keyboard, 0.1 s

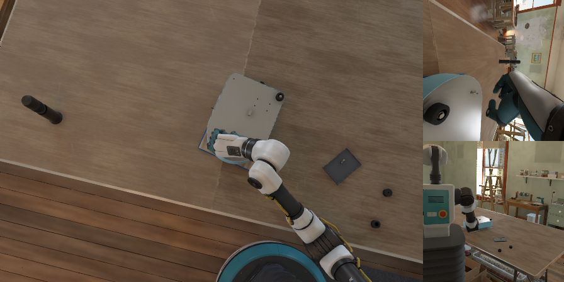R 33 1112 235, -20 72 66, -96 0 -29, 7, tips 18 31 106, 18 63 108, 6 43 74, -10 40 66, -22 40 59. Base. Camera 1259, 0 98 19, 100 0 0

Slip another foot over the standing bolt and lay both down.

> r2 s1 k1 l1
